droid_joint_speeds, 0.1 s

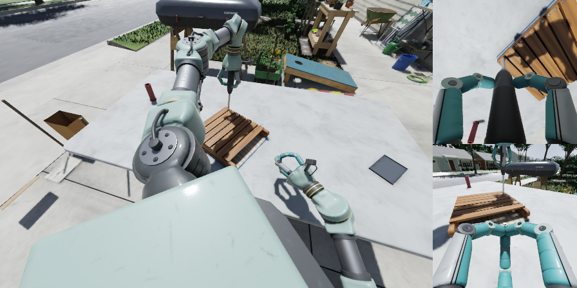R joints 39 2 -64 84 -98 36 -124, 421 280 870, 0 99 -14, 86 -7 -50, 0, tips 0 -7 133, 7 4 132, -6 4 133. L joints 105 71 -104 44 -128 118 -148, 408 709 965, -4 -1 -100, 17 -99 0, 30, tips 0 23 133, 21 -14 133, -18 -10 132. Torso joints 329. Base. Head 67 50. Camera 56 74 1358, 25 58 -77, 92 -40 0

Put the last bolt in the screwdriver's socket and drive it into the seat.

[0.00, 0.00, 0.00, 0.00, 0.00, 0.00, 0.00, 1.00, 0.000, 0.000, 0.000, 0.000, 0.000, 0.000, 0.000, 0.000, 0.000, 0.00, 0.00, 0.00, 0.00, 0.00, 0.00, 0.00, 0.90, 0.000, 0.000, 0.000, -0.012, 0.012, -0.014, 0.000, 0.000, 0.000, 0.000, 0.000, 0.000, 0.00, 0.00, 0.00]
